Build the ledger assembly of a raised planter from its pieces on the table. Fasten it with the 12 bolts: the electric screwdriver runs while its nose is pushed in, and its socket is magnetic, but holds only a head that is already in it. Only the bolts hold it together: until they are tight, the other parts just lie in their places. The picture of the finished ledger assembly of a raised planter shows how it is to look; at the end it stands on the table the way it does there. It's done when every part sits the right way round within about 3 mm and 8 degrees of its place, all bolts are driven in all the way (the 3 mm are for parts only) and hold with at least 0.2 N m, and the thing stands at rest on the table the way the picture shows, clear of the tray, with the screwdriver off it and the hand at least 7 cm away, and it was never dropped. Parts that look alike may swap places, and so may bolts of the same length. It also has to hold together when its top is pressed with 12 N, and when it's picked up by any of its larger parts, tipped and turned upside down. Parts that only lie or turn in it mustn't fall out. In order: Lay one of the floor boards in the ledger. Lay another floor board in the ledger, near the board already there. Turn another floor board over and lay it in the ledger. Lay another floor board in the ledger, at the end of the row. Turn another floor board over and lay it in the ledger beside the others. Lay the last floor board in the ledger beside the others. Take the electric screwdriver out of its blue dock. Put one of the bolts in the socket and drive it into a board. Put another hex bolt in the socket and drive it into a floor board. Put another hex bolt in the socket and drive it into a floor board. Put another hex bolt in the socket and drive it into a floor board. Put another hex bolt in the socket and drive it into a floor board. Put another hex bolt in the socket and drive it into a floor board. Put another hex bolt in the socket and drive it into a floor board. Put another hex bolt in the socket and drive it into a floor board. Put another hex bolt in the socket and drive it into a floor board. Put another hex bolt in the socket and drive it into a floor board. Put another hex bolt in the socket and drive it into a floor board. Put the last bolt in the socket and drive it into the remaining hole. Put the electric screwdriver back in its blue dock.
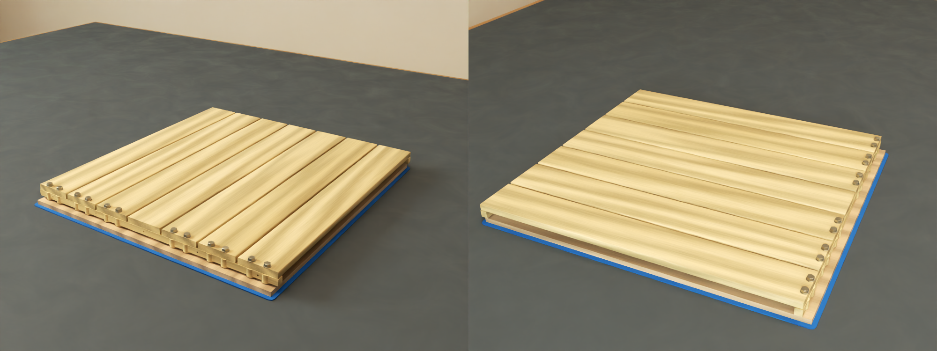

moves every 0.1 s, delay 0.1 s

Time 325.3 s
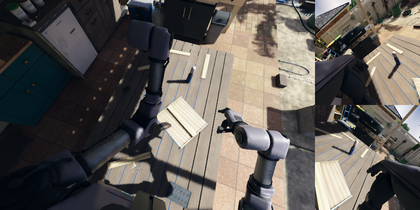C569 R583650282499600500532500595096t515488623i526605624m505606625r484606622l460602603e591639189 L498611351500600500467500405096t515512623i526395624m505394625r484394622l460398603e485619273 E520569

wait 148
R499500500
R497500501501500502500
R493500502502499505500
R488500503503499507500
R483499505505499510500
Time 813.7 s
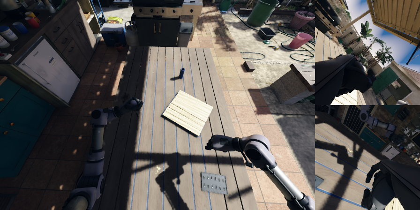C560 R574672272497600503402497519006t515531608i522561610m505544574r489540566l473538560e623615192 L478631321593491465466509406000t536440604i521465572m505466571r490470565l474469559e424647233 E500560

R503516464499483499500
R504516463499482499500
R505516460499482500500
R506517457499482499500
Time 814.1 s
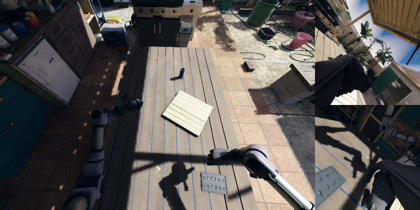C560 R575679256498600502400498492006t515531608i522561610m505544574r489540566l473538560e626609187 L478631321593491465466509406000t536440604i521465572m505466571r490470565l474469559e424647233 E500560

R507518456499482499500
R507519459498483499500
R507521463498485499500
R506524470499488499500
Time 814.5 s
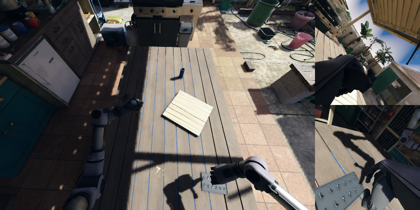C560 R578688235499600500407499463006t515531608i522561610m505544574r489540566l473538560e626605179 L478631321593491465466509406000t536440604i521465572m505466571r490470565l474469559e424647233 E500560

R504527481499492499500
R502527491
R501527498500499500500
R500523500
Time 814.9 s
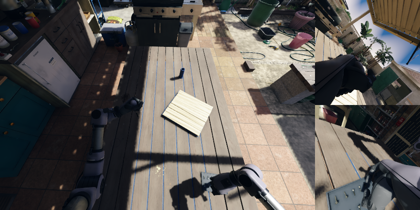C560 R580698228499600500411499454006t515531608i522561610m505544574r489540566l473538560e617616172 L478631321593491465466509406000t536440604i521465572m505466571r490470565l474469559e424647233 E500560

R499512501
hold
R501499501500500499500
hold
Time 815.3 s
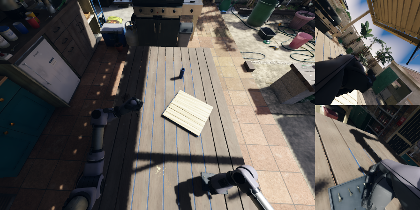C560 R579704228499600500411499454006t515531608i522561610m505544574r489540566l473538560e609624170 L478631321593491465466509406000t536440604i521465572m505466571r490470565l474469559e424647233 E500560

R499500500
hold
R500500500
hold
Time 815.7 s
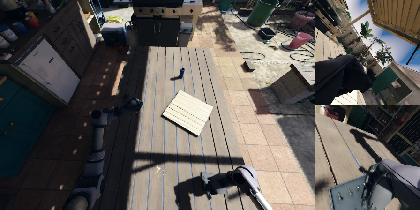C560 R579704228499600500411499454006t515531608i522561610m505544574r489540566l473538560e609624170 L478631321593491465466509406000t536440604i521465572m505466571r490470565l474469559e424647233 E500560

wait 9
Li501492483
hold
hold
R498501500500502500500
R495504499500505500500
R495504499500506500500
R497502499
